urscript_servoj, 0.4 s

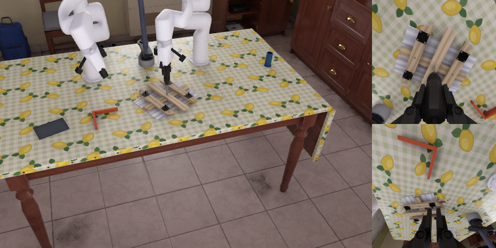R joints 11 -22 -16 138 13 69 67, 399 -301 991, -8 31 -95, -97 -25 0, 8. L joints 13 0 31 123 -3 57 96, 394 17 952, 3 4 -100, 77 -64 -1, 31. Camera 1942 -414 1961, -72 25 -65, 31 95 3
servoj([0.1988, -0.3758, -0.2771, 2.4019, 0.2262, 1.2101, 1.1745]) # right
rq_move(232) # right
servoj([0.2253, 0.0045, 0.5488, 2.1431, -0.0604, 1.0008, 1.6800]) # left
rq_move(167) # left

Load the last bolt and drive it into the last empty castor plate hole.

rq_move(229) # right
servoj([0.2248, 0.0092, 0.5478, 2.1602, -0.0598, 0.9812, 1.6804]) # left
rq_move(255) # left
